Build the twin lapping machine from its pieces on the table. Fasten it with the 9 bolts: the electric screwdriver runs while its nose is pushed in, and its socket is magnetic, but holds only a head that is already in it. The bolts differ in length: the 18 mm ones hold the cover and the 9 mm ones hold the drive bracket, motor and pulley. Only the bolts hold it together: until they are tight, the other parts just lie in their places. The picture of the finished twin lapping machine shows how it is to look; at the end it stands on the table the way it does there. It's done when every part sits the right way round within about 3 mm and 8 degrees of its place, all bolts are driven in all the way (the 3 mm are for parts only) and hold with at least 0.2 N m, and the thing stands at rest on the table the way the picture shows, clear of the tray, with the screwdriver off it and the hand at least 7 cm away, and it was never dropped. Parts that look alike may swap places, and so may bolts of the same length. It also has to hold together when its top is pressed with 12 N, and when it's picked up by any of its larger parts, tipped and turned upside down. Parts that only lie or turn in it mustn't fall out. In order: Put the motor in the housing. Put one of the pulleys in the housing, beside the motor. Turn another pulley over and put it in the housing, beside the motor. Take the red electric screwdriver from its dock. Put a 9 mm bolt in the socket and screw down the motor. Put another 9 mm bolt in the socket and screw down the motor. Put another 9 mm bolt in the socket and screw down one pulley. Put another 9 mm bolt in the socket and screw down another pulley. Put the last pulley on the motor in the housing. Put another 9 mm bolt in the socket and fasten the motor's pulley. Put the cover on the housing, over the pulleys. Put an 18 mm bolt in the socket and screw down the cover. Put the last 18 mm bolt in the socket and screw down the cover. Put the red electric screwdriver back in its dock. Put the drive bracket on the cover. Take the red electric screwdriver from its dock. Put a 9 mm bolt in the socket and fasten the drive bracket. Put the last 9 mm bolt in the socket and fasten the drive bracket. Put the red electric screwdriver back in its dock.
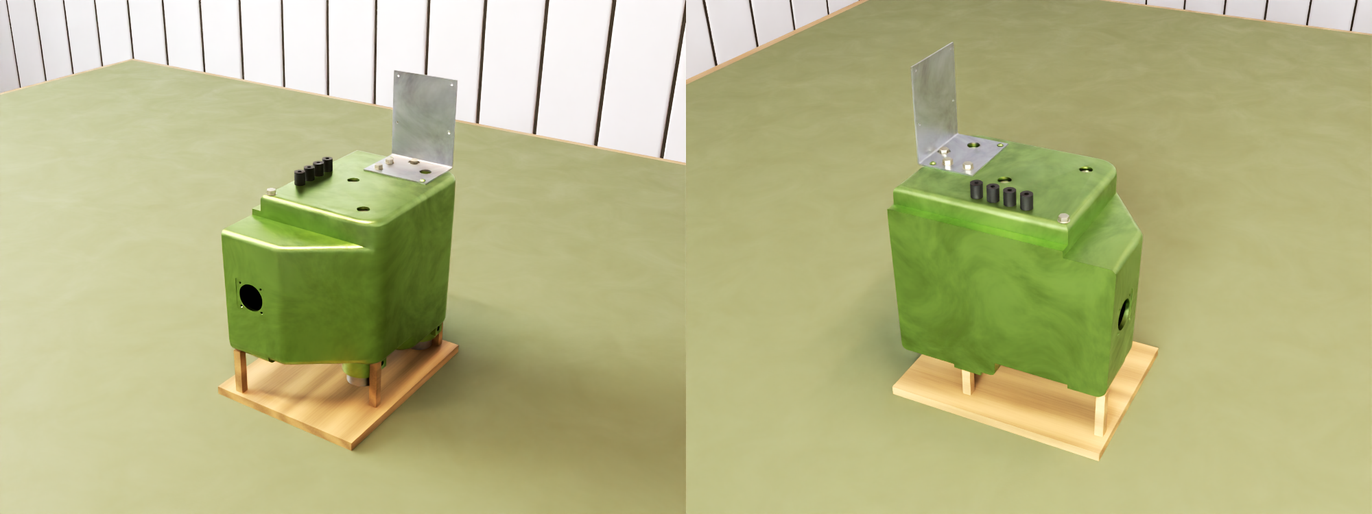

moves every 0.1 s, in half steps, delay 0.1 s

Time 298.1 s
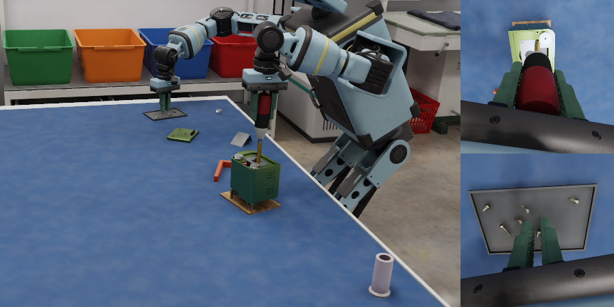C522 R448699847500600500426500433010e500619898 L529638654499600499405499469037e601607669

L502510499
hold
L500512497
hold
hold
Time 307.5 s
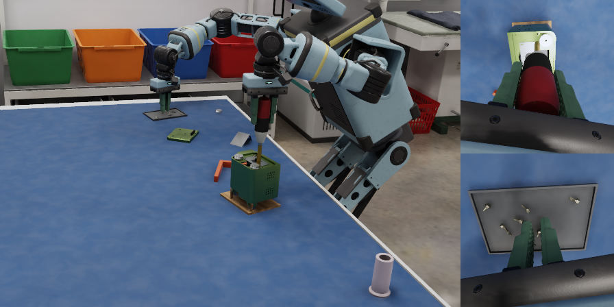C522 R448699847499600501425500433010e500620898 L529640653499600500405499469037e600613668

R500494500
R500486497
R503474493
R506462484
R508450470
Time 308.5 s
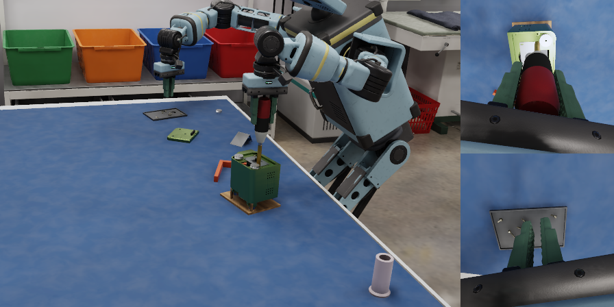C522 R453678831499600501425500433010e499610893 L529640653499600500405499469037e600612668

R524438424
R524438421
R525440422
R521442430
R520454442e504472450
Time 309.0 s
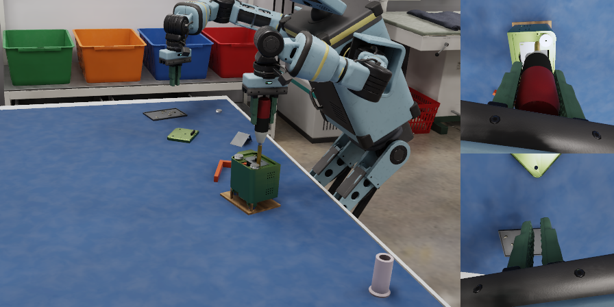C522 R459663812499600501425500433010e497602879 L529640653499600500405499469037e600612668

R515464452
R509476469
R504486482
hold
R498500497
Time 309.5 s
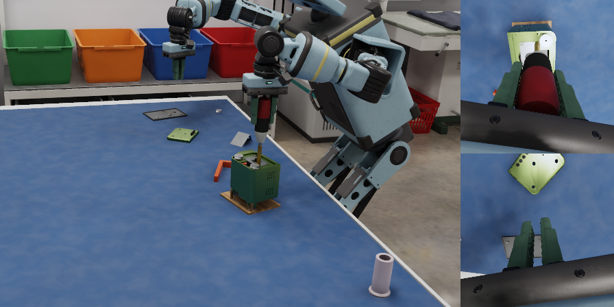C522 R463654801499600501425500433010e498598869 L529640653499600500405499469037e600613668

hold
hold
hold
hold
hold
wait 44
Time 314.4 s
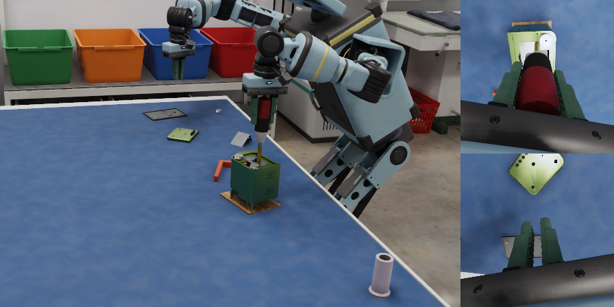C522 R463654801499600501425500433010e498598869 L529640653499600500405499469037e600613668

hold
hold
hold
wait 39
R498502501500496500500
R498504504500488500500
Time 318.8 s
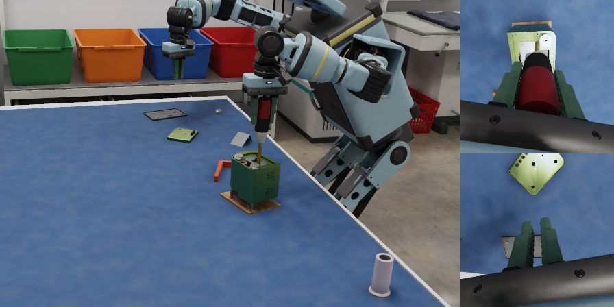C522 R463654801499600501425500433010e498598869 L529640653499600500405499469037e600613668

R495506511500476500500
R493512515500462500500
R491516519500448500500
R488520521500434500500
R486518525500428500500
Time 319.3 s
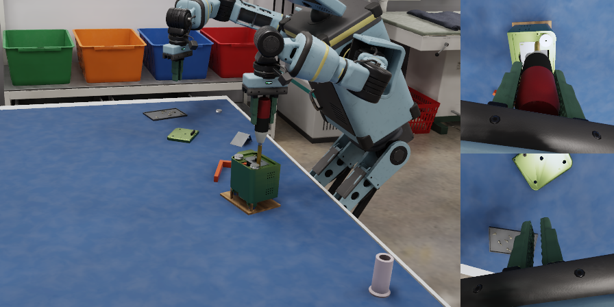C522 R462656805499600500448500415010e498600873 L529640653499600500405499469037e600613668

R488518524502428499500
R486520525503428500500
R486520525500428500500e500510520
R486520525500428500500
R488520524500428500500
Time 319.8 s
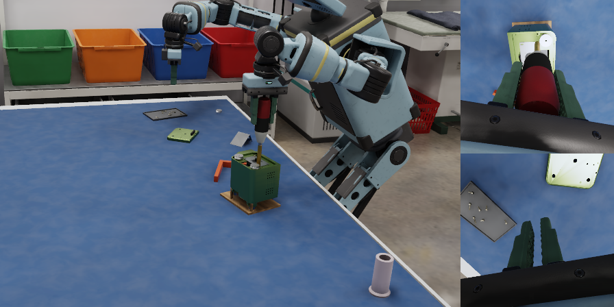C522 R458661812500600501514501401010e497604878 L529640653499600500405499469037e600612668

R489520523500428500500
R488520524500428500500
R488522524500426500500
R486522525500426500500
R486522525500428500500
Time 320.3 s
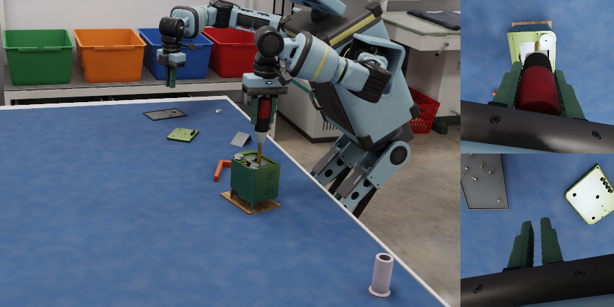C522 R454667819500600501575501434010e497609883 L529640653499600500405499469037e600612668

R486520522500428500500e502508513
R488520524501428502500 Le500506500
R488520524501428502500e502508516
R490524527502428499500
R485510523500428500500
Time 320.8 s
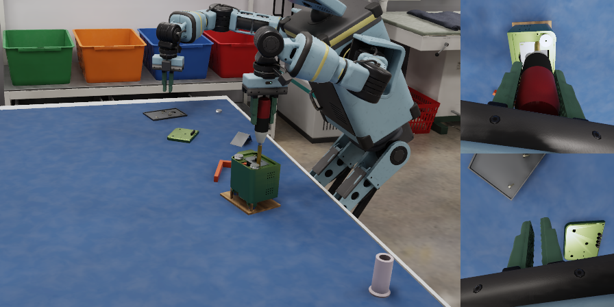C522 R451674826499600501600501497010e497613888 L529640653499600500405499469037e600613668

R486520525500426500500
R486522525500426500500
R487522527502428499500
R486524525502428499500
R486524525500428500500e503508510
